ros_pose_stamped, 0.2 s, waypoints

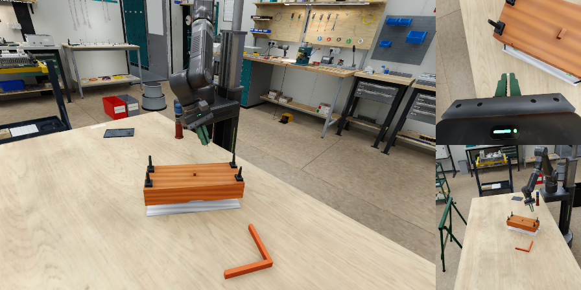R 360 377 170, -21 32 -92, 97 -3 -24, 6. Base. Camera 852 920 552, -63 -61 -48, -72 69 7
pose: {position: {x: 0.3604, y: 0.3768, z: 0.1699}, orientation: {x: -0.718, y: -0.669, z: -0.030, w: 0.192}}
gripper: {position: 0.0060}
base: {forward: 0.0000, left: 0.0000, turn_left: 0.000}

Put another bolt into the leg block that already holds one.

pose: {position: {x: 0.3470, y: 0.4636, z: 0.1823}, orientation: {x: -0.592, y: -0.777, z: -0.129, w: 0.174}}
gripper: {position: 0.0000}
